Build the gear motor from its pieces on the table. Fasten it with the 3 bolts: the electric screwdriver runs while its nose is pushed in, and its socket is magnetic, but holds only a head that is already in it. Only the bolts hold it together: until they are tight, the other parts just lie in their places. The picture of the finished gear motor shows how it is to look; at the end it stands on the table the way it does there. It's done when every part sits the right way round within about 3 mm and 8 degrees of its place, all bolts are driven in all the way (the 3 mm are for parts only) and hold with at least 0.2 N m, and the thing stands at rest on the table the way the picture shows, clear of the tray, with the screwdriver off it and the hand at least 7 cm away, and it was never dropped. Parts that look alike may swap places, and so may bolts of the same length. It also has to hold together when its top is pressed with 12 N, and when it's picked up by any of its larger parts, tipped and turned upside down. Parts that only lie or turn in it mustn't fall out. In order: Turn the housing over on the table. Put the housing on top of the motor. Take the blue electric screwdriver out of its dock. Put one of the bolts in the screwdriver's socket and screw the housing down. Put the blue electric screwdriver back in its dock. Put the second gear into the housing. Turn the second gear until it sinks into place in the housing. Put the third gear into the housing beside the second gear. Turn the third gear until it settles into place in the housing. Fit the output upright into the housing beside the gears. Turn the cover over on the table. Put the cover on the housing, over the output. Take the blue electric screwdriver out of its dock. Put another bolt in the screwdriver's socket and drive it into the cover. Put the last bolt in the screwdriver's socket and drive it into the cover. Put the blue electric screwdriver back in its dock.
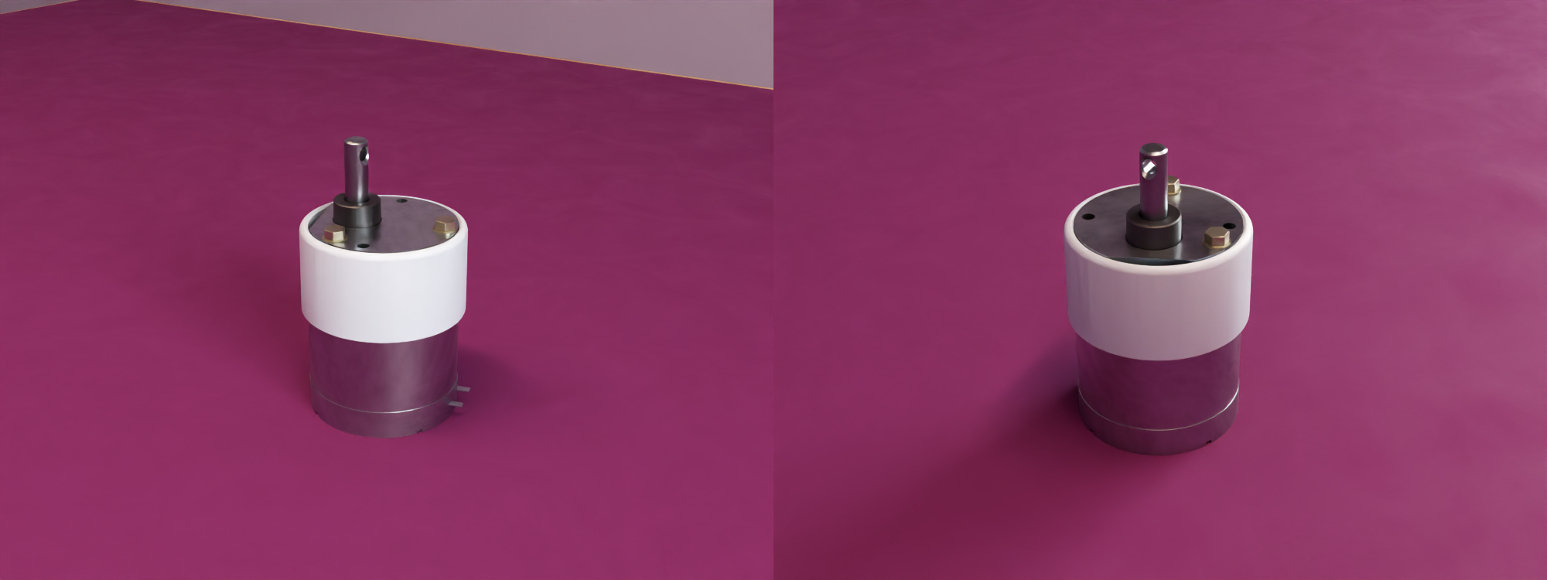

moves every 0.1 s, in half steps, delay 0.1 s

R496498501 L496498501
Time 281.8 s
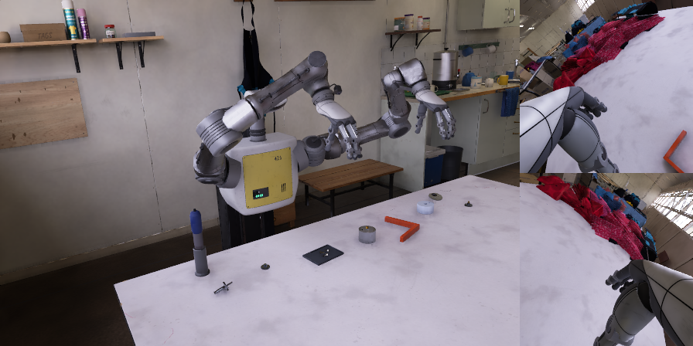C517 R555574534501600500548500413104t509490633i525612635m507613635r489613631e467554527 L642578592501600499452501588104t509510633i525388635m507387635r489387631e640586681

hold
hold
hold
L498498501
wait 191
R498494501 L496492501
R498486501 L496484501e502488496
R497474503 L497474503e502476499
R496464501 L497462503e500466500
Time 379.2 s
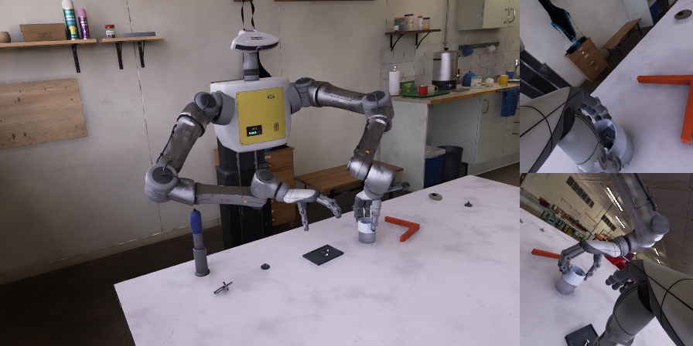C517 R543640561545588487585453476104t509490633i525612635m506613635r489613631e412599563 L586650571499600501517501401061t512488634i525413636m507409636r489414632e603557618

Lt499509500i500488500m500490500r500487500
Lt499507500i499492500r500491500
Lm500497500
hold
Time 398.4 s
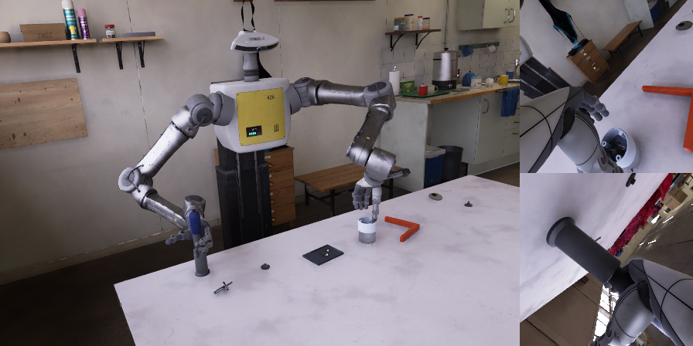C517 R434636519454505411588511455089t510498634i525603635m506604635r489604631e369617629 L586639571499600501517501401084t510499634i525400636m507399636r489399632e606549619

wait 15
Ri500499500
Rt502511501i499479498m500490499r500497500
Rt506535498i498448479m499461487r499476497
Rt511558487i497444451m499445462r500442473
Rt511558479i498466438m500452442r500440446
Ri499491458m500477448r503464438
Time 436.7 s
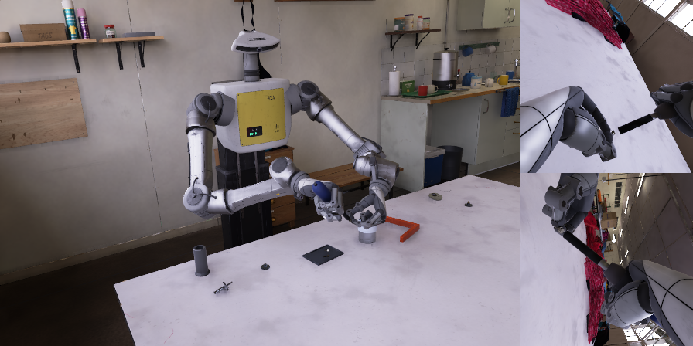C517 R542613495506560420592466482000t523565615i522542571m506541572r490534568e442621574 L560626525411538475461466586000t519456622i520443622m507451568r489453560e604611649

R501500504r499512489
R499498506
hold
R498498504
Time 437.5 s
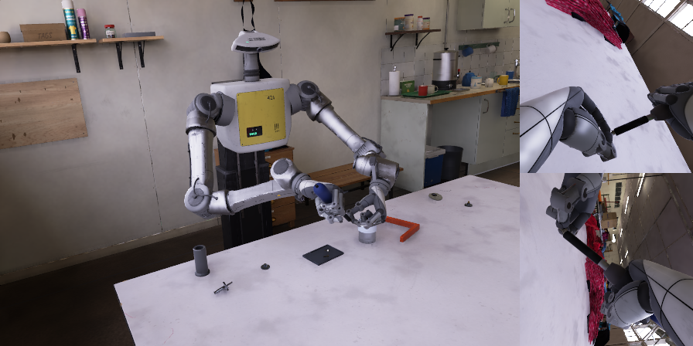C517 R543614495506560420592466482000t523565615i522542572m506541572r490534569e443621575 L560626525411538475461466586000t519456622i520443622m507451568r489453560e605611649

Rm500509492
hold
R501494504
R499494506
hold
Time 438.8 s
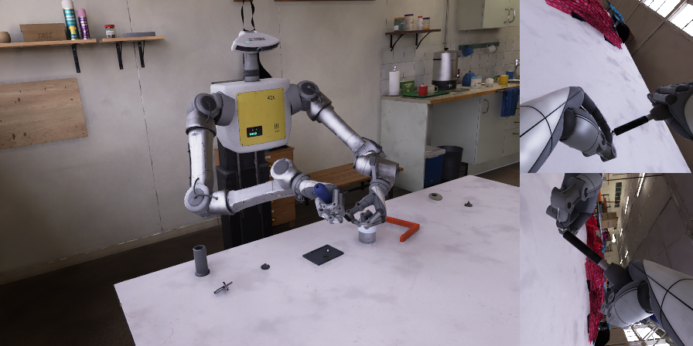C517 R543614495506560420592466482000t523565615i522542572m506541572r490535569e443621575 L560626525411538475461466586000t519456622i520443622m507451568r489453560e605611649

R503494503
hold
R502494506
R499496506
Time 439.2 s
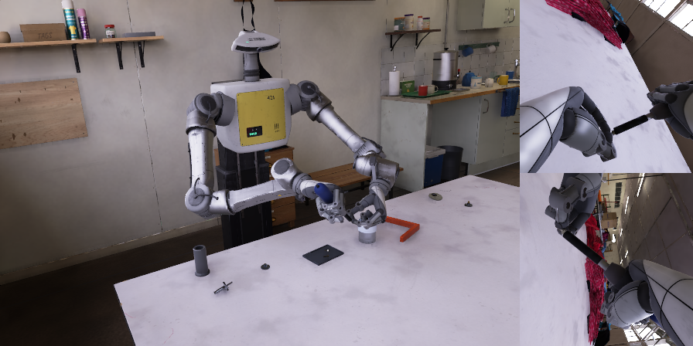C517 R543614495506560420592466482000t523565615i522542572m506541572r490535569e443621575 L560626525411538475461466586000t519456622i520443622m507451568r489453560e605611649

R498496507
R497498505
R497498503
R496500501
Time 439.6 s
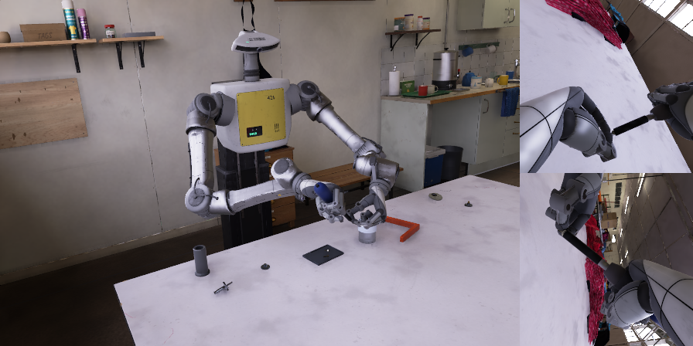C517 R543614496506560420592466482000t523565615i522542572m506541572r490535569e443622575 L560626525411538475461466586000t519456622i520443622m507451568r489453560e605611649

hold
R497500503501502502500r498512489
R497500505507508505500
R495502509512516511500
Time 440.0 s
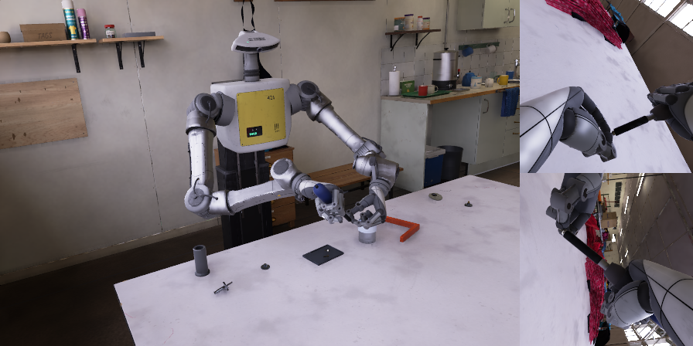C517 R543614495505560420592466481000t523565615i522542572m506541572r490535569e443622575 L560626525411538475461466586000t519456622i520443622m507451568r489453560e605611649

R493500511514520514500
R493500511515520516500
R492500509515520516500
R492498512515522516500
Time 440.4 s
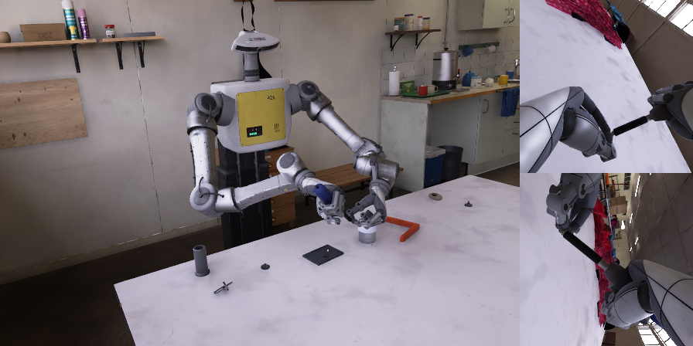C517 R540616497491567427591476467000t523565615i522542572m506541572r490535569e448620574 L560626525411538475461466586000t519456622i520443622m507451568r489453560e605611649

R492498512515522516500
R492496512515522516500
R492496512515522516500
R490496513514522517500
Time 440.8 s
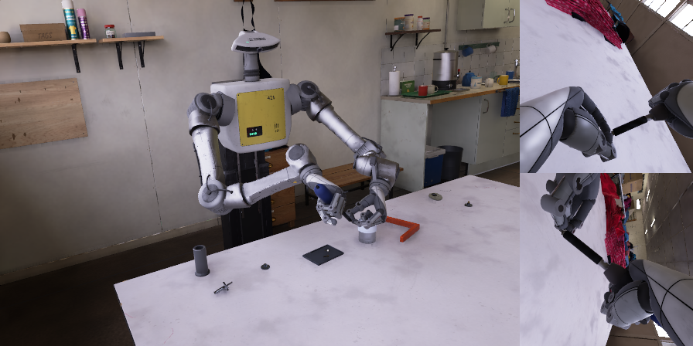C517 R538617499474573437587490452000t523565615i522542572m506541572r490535569e456617573 L560626525411538475461466586000t519457622i520443622m507451568r489453560e605611649

R491496515515522516500
R491496515515522516500
R493494513515522516500m499509491
R493494513515522516500r499512490
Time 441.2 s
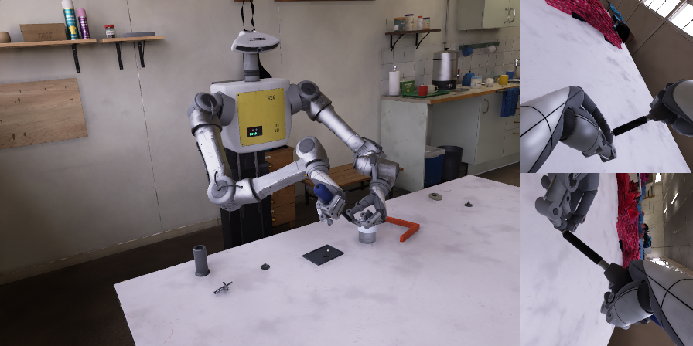C517 R535617501457575450579505439000t523565615i522542572m506541572r490534568e464614572 L560626525411538475461466586000t519457622i520443622m507451568r489453560e605611649

R494494515514520514500
R494494515513518513500
R496494511509512508500
R501496507
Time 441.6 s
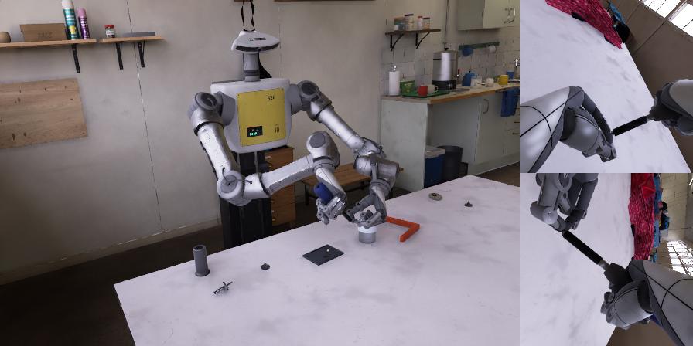C517 R533617504443574465569519430000t523565615i522542572m506541572r490535568e472609571 L560626525411538475461466586000t518457622i520444622m507451568r489453560e605611649

Rm500509491
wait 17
Rr498512491
hold
hold
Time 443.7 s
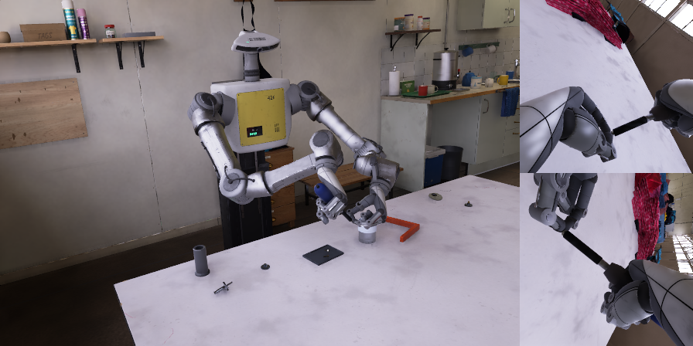C517 R532616505441574468566521428000t523565615i522542572m506541572r490535568e474609571 L560626525411538475461466586000t518457622i520444622m507451568r489453560e605611649

Li501506497
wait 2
Rr499512490
Rm500509491
hold
R500496503
R498494501
R496488498
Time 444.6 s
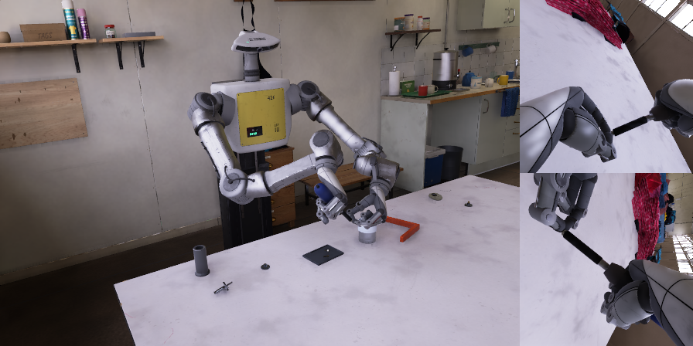C517 R532616504441574468566521428000t523565615i522542572m506541572r490535569e474609571 L560626525411538475461466586000t518457622i520444622m507451568r489453560e605611649

R492484493
R489482493
R491486495 Lt501493497i502507496
R493490498 Lt501493497
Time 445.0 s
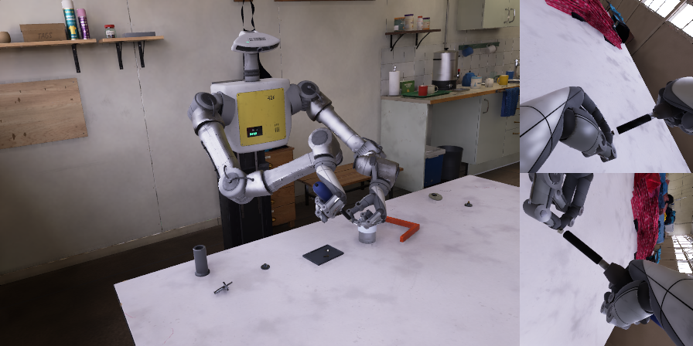C517 R531614503441574467567521429000t523565615i522542572m506541572r490535569e473608570 L560626525411538475461466586000t518457622i520444622m507451568r489453560e605611649

Li501507496
hold
hold
hold
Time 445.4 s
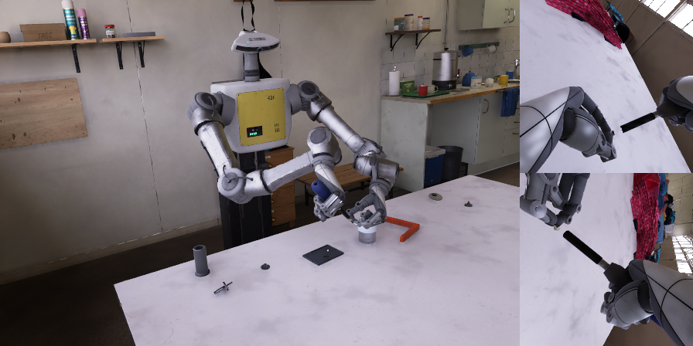C517 R531614503441574467567521429000t523565615i522542572m506541572r490535569e473607569 L560626525411538475461466586000t518457622i520444622m507451568r489453560e605611649

hold
hold
hold
hold
hold
Ri501506487
hold
hold
hold
hold
hold
hold
hold
Ri500506488
hold
hold
hold
hold
hold
hold
hold
hold
hold
hold
hold
Rm499509490
hold
hold
hold
hold
hold
hold
Rm500509491
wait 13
R500498503
R503500503
R504504505
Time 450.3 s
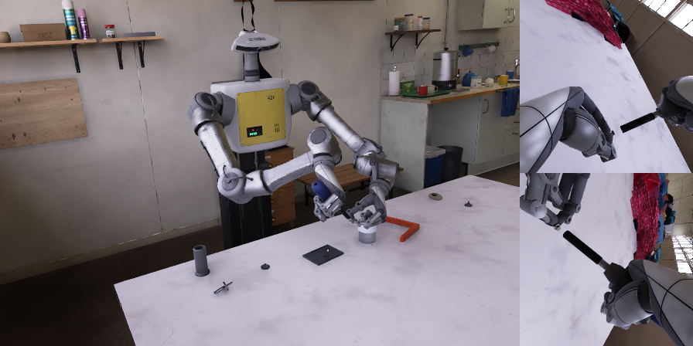C517 R531614503441574467567521429000t523565615i522542572m506541572r490535569e473607569 L560626525411538475461466586000t518457622i520444622m507451568r489453560e605611649

R505506506
R505504506
R504502505500498500500
hold
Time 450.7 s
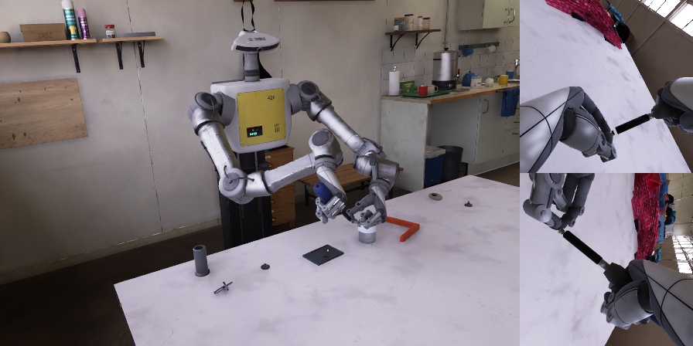C517 R532616503441574467567521429000t523565615i522542572m506541572r490535569e474608570 L560626525411538475461466586000t518457622i520444622m507451568r489453560e605611649

R500498503i500507488
R498498504m500509491
R498498507
R498498504
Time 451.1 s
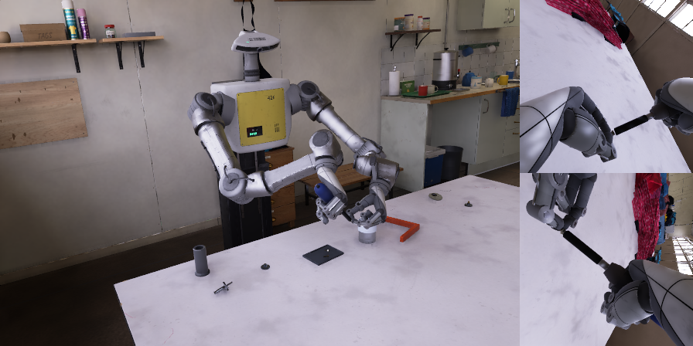C517 R532616504441574467567522429000t523565615i522542572m506541572r490535569e474608570 L560626525411538475461466586000t518457622i520444622m507451568r489453560e605611649

R498498501
hold
R500498500
hold
